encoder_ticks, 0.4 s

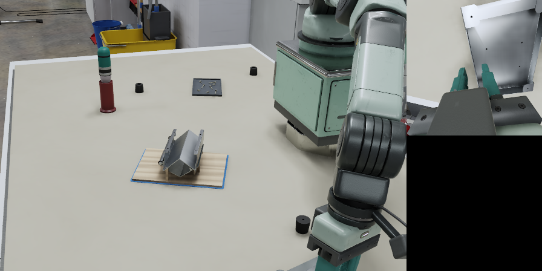R joints -68 77 -17 42 13 56 128, 336 574 90, 13 5 -99, -93 -35 -14, 30. Camera 674 1009 591, -28 -85 -45, -95 31 2
1272,2925,1858,2525,2191,2691,3502,30

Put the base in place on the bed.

1274,2934,1859,2519,2192,2684,3502,30
